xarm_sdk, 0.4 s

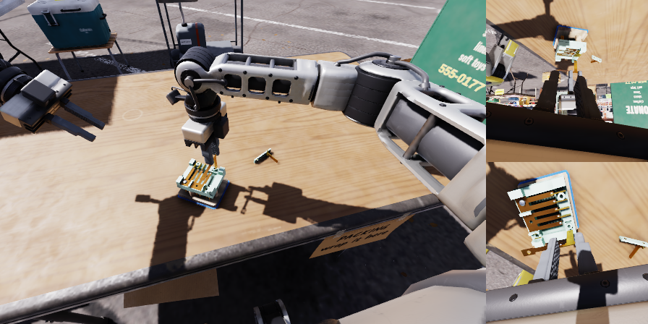R 470 -37 122, -1 -1 -100, 82 -58 -1, 23. L 531 200 204, -26 -69 -68, 85 -50 18, 23. Base. Head -15 49. Camera 115 -20 495, 63 -17 -75, -26 -97 0
right.set_servo_cartesian([469.8, -37.2, 121.5, -179.7, 0.8, 54.6])
right.set_gripper_position(174)
left.set_servo_cartesian([530.7, 200.3, 203.5, 165.4, 45.7, 49.1])
left.set_gripper_position(181)
base.move(0.0, 0.0, 0.0)
head.move(-15.1, 49.0)

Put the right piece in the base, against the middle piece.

right.set_servo_cartesian([470.3, -36.4, 113.8, -179.7, 0.8, 54.6])
right.set_gripper_position(134)
left.set_servo_cartesian([530.7, 200.4, 203.5, 165.4, 45.7, 49.1])
base.move(0.0, -0.1, 0.0)
